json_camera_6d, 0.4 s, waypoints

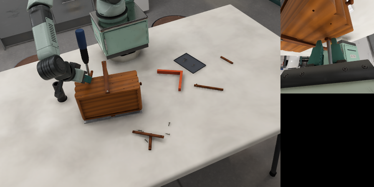R -230 -61 1124, 33 12 94, -92 -19 35, 23. Camera 920, -8 -71 -70
{"arm": {"position": [-0.230, -0.061, 1.124], "rotation": [-0.218, 0.974, -0.052, -0.919, -0.188, 0.345], "gripper": 0.023}}

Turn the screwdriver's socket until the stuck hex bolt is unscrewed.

{"arm": {"position": [-0.224, -0.071, 1.136], "rotation": [-0.165, 0.986, -0.002, -0.952, -0.159, 0.263], "gripper": 0.023}}
